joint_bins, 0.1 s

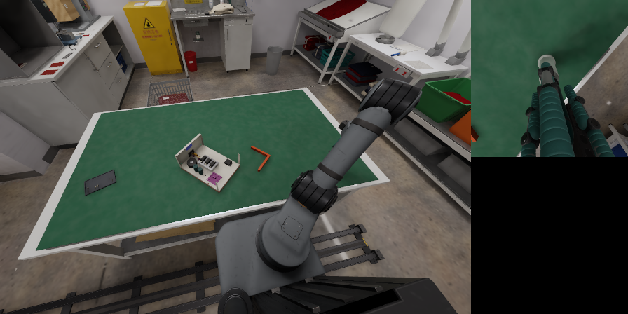R joints 51 6 33 95 -16 59 -58, 372 -456 131, 1 -1 -100, -26 -96 0, 51. Torso joints 706. Base. Camera 12 152 771, 58 -13 -80, -22 -98 0

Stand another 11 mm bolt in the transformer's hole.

128 128 128 128 128 128 128 115 128 128 128 128
